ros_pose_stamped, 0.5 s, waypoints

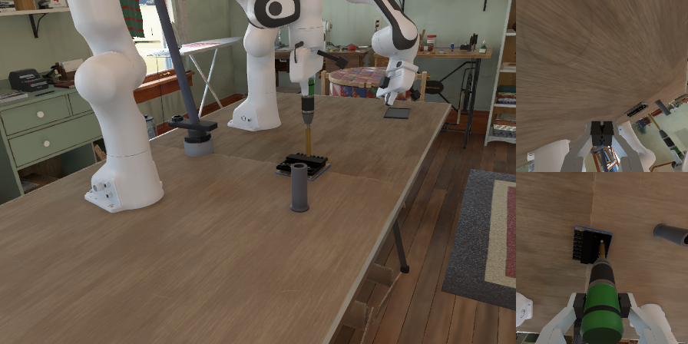R 433 -44 1015, 3 0 -100, 14 -99 0, 35. L 530 489 857, -9 -56 -82, 63 -67 39, 3. Camera 875 -1063 1251, -47 79 -39, 87 49 -6
right_pose: {position: {x: 0.4331, y: -0.0436, z: 1.0150}, orientation: {x: 0.997, y: 0.071, z: 0.014, w: 0.000}}
right_gripper: {position: 0.0346}
left_pose: {position: {x: 0.5304, y: 0.4888, z: 0.8567}, orientation: {x: 0.903, y: 0.308, z: -0.140, w: 0.265}}
left_gripper: {position: 0.0026}

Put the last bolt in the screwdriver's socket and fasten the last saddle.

right_pose: {position: {x: 0.4363, y: -0.0323, z: 1.0462}, orientation: {x: 0.997, y: 0.071, z: 0.013, w: 0.000}}
right_gripper: {position: 0.0251}
left_pose: {position: {x: 0.5218, y: 0.3844, z: 0.8529}, orientation: {x: 0.808, y: 0.405, z: -0.252, w: 0.347}}
left_gripper: {position: 0.0000}
